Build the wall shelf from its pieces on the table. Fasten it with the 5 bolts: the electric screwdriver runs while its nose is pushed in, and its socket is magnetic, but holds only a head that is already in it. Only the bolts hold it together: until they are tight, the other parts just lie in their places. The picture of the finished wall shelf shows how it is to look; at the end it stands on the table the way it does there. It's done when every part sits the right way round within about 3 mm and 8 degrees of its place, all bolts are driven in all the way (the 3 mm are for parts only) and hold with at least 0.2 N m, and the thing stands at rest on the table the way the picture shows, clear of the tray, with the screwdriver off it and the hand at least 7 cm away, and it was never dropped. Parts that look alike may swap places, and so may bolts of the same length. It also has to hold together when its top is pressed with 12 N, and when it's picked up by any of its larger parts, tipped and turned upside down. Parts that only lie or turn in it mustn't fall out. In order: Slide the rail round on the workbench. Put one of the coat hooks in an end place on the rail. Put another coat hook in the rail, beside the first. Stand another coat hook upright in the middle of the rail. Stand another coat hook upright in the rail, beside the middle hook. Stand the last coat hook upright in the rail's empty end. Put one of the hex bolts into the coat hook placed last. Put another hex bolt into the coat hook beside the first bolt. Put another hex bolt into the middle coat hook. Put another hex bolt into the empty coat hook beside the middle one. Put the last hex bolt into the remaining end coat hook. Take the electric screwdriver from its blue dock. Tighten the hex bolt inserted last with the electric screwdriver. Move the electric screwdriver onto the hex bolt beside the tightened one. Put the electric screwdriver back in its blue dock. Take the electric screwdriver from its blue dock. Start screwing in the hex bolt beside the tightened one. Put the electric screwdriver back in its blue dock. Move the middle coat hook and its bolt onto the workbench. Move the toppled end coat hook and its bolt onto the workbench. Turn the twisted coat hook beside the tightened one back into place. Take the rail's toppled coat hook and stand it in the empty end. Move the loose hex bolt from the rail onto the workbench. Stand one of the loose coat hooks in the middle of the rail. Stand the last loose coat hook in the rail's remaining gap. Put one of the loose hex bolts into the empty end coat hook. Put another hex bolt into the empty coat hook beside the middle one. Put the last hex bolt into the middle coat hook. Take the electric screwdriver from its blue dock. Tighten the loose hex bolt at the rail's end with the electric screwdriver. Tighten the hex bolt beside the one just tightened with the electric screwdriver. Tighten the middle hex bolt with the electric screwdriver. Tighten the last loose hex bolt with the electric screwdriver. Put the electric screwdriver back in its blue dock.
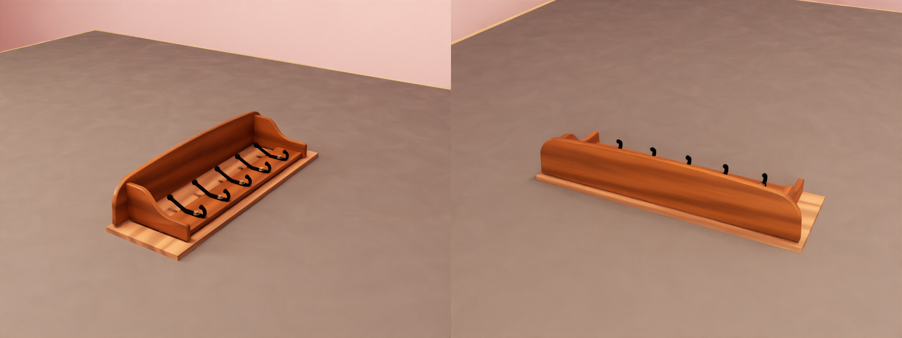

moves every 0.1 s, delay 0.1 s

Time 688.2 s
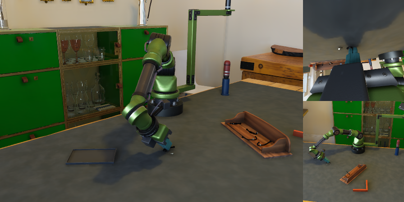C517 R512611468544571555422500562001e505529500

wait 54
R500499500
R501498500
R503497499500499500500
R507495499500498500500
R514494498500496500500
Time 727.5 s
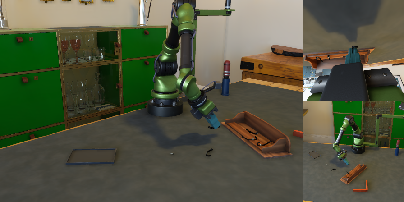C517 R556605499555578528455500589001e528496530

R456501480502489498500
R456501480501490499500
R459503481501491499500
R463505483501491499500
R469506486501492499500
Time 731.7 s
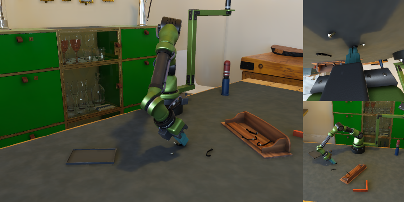C517 R527611477549575545432500573001e514515507

hold
hold
hold
Re495500500
hold
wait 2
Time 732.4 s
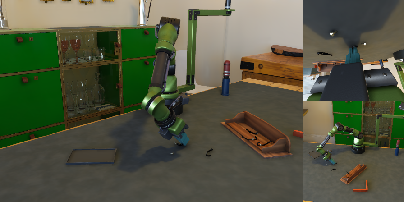C517 R527610477549575545432500573001e513515507

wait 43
R500499500
R501498500
R503496501500498500500
R507495504500495500500
R513494507500491500500
R520494511500486500500
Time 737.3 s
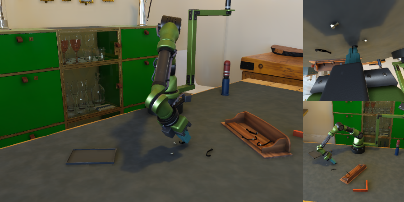C517 R529609478547575547429500571001e514514508

R526496514500482500500
R531498516500480500500
R530500516500480500500
R527503514501482500500
R520506510501487500500
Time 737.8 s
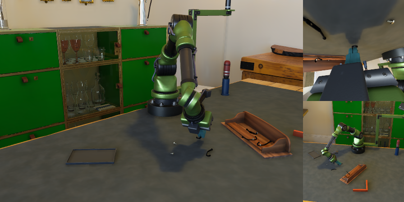C517 R545607487527575561409500540001e524513510

R513506507500491500500
R508505504
R503505501500498500500
R500503500
R500501500
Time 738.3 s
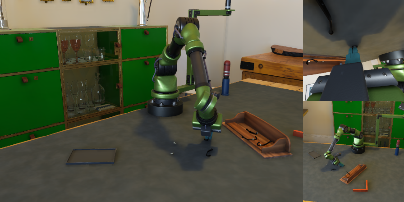C517 R550610489519574564404499529001e529515510

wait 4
R500501500
R500502500
R500503500500500500521
hold
hold
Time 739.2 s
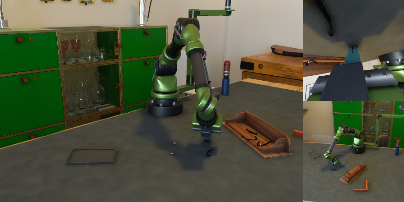C517 R550611489519574564404499529001e529516509

hold
hold
hold
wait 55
R500498500
R500496500
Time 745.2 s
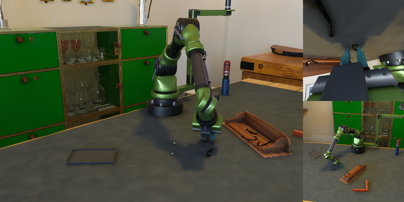C517 R550611489519574564404499529022e529516509

R501492500499501501500
R503490499499503504500
R506489498498505508500
R509488496496508512500
R513489495494512516500
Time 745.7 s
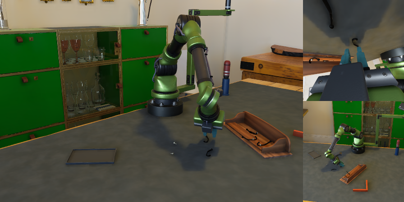C517 R551607489517577562406494533022e531513512

R518490493492516519500
R523493492490520521500
R526496492487523521500
R530496492485525519500
R534496491485527516500
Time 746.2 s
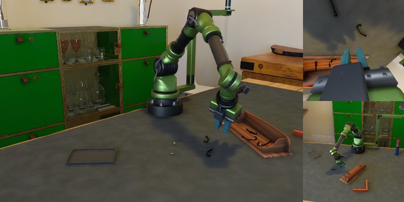C517 R562602485504590543429473565022e543507523

R537496492484528512500
R538497493483528509500
R536498495484527505500
R532501496487523502500
R526504497490518501500
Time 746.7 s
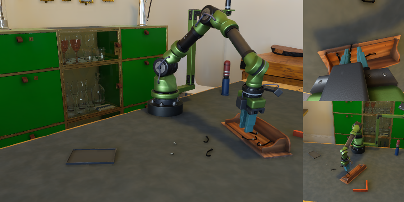C517 R582601482499599513477487596022e556506537

R520506499492514500500
R513508500495509500500
R506508500497504500500
R502506500
R500504500
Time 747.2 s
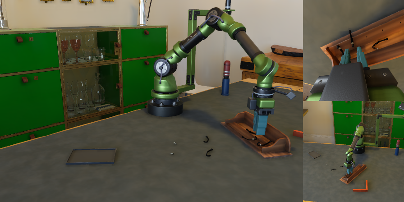C517 R592603481500600501500499600022e562508542

hold
hold
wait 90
R500500500500500500497
R500502500500501500507
R500504500500501500504
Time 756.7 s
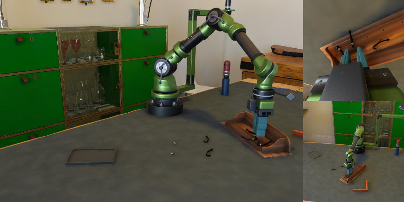C517 R592605481500600500500500600021e563509542

R500506500
R501506500
R500505500
R500504500
R500503500
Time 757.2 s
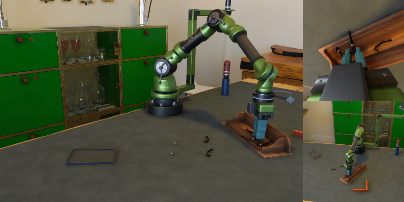C517 R592608481500600500501500600016e564510541

R500502500500500500484
hold
hold
hold
hold
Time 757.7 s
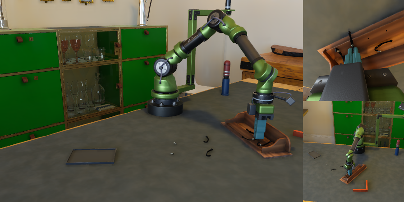C517 R592608481500600500501500600004e564510541

hold
hold
hold
hold
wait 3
R500501500500499500500
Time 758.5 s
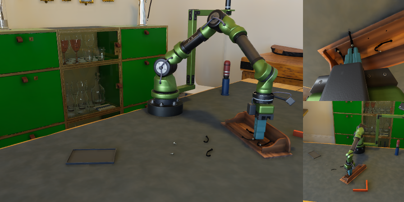C517 R592608481500600500501500600004e564510541

R500501501500497500500
R500501501500495500500
R500501502501492500500
R500501502501489500500
R500501502500486499500
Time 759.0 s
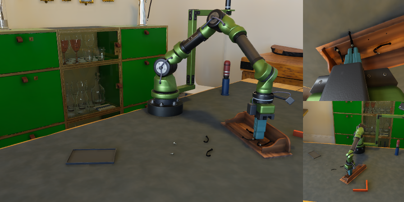C517 R592608482500600500490500600004e563510541

R499501502500484499500
R499501503500484500500
R499501503500485500500
R499501502500487500500
R499501501500490500500
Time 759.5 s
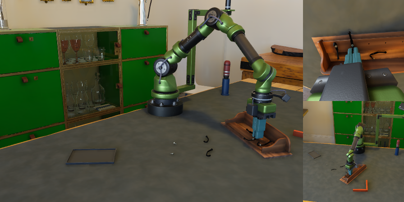C517 R592608483501600500463500593004e561508540

R499501501500493500500
R499501501501495500500
hold
hold
hold
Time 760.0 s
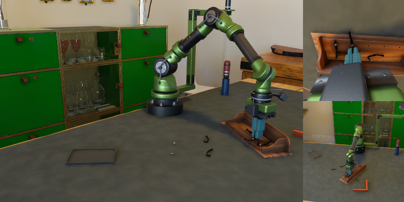C517 R592608483500600501453500589004e560508539

hold
hold
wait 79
R500501500500499500500
R500501501500497500500
R500501501500494500500
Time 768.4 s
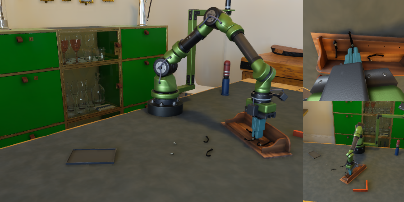C517 R592608483500600501453499588004e560508539

R499501501500491500500
R499501501500488500500
R498501502500486500500
R498501502500484500500
R498501502500483500500
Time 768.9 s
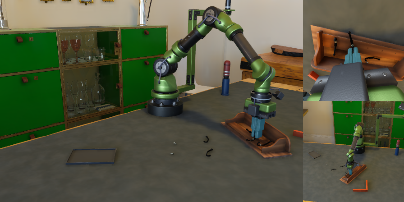C517 R591608484500600500437500578004e558507539

R498501502500483500500
R498501502500484500500
R498501502500484500500
R497501501500483500500
R497501501500483500500
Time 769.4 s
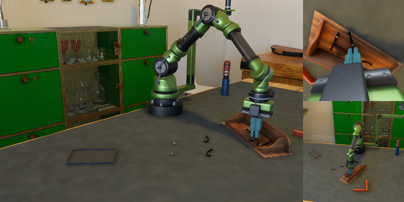C517 R590608485500600500416500554004e556505538

R497501501500484500500
R497501501501484500500
R497501501501483501500
R498501501500483501500
R497501501500484500500
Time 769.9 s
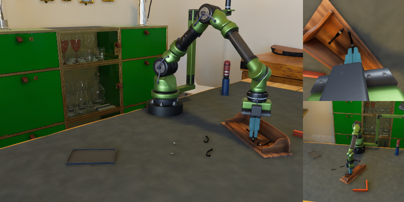C517 R589608485500600500404500528004e553504536

R497501500500484500500
R497501500500484500500
R497501500500483500500
R497501500500483500500
R497501499500484500500
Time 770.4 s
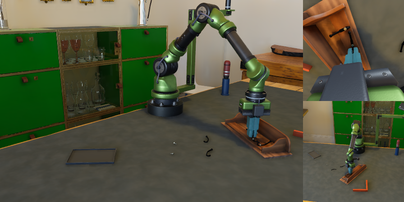C517 R587608486500600500400500493004e551503535

R497501499500484500500
R497501499501483500500
R497501499501483500500
R497501499500484501500
R497501499500484501500
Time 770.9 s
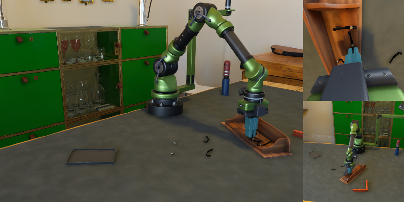C517 R586608485500600500408500462004e548502533

R497501499500483500500
R497501498500483500500
R498501498500484500500
R498501498500484500500
R498501498500484500500
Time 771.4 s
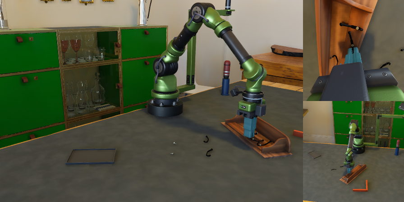C517 R585608484500600500424500435004e545502531

R498501498500484500500
R498501498500483500500
R498501498500483500500
R498501498500484501500
R499501498500484501500
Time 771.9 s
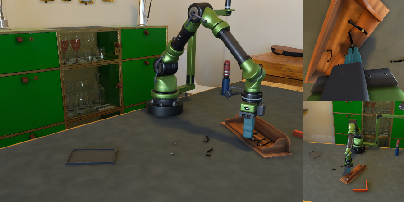C517 R584608483500600500449500414004e543502529

R499501497500484500500
R499501497500484500500
R499501497500484500500
R499501497500483500500
R499501497500483500500
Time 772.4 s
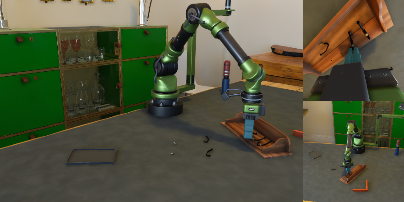C517 R583608482500600500478500402004e541503527

R500501498500484500500
R500501498500484500500
R500501497500484500500
R500501497500485500500
R500501498500487500500
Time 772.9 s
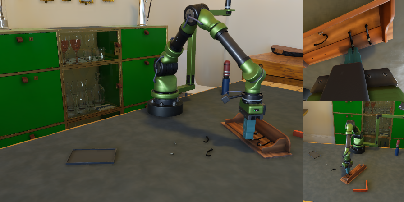C517 R583608481500600500510500400004e539504525

R500501498500490500500
R500501499500493501500
R500501499499496501500
hold
R500501500500500500500
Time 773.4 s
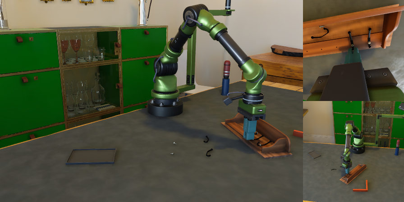C517 R583608480500600499527499404004e538504523

hold
R500501500500500500500
hold
hold
hold
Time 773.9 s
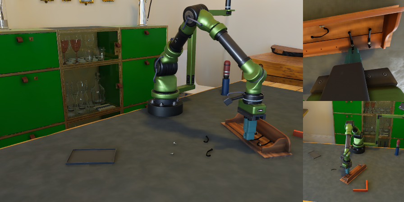C517 R583608480500600499528499404004e538504523

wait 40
R500501500500501500522
hold
hold
hold
hold
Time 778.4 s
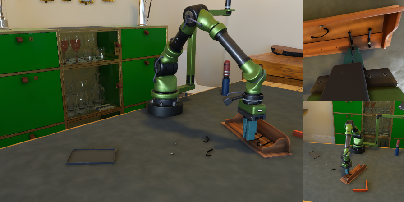C517 R583609480500600500527500404016e538504523

hold
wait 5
Re503499503
hold
hold
hold
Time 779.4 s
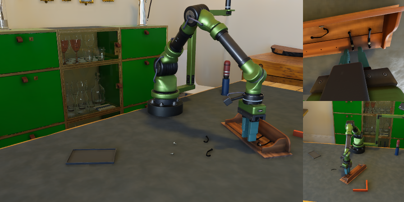C517 R583609480500600499527499404026e539504524

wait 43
R500499500
R500497501
R501494502
R501492503500499500508
R503491508
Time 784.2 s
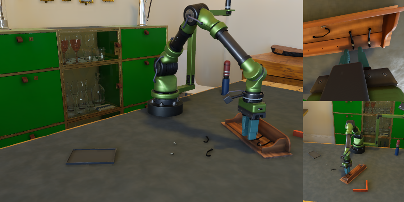C517 R583607480500600499527499404026e539504525

R506491514500500500520
R510493520500499500500
R512495526500499500531
R513498529500499500500
R514502530500499501536
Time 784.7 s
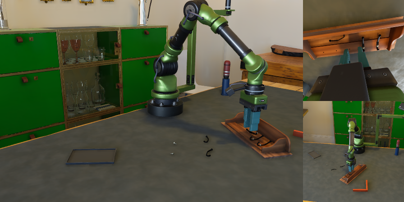C517 R588603491500600499529499404028e539500530

R513506527501499501500
R510508521
R507508515
R504508509
R502507504
